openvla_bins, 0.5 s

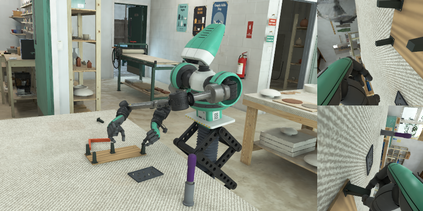R -77 215 1632, -73 62 -28, 52 24 -82, 2, tips 16 33 124, 16 57 125, 7 45 63, -10 43 56, -22 42 51. L -206 178 1513, 39 75 -53, 86 -10 49, 20, tips 15 -23 125, 15 -71 126, 6 -44 74, -10 -40 66, -21 -39 60. Base. Camera 686, 5 -97 -25

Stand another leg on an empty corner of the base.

128 129 128 128 128 128 0 128 128 128 128 128 128 128 128 128 128 128 128 128 128 128 128 128 128 128 128 128 52 128 128 128 128 128 128 128 128 128 128 128 128 128 128 128 128 128 128
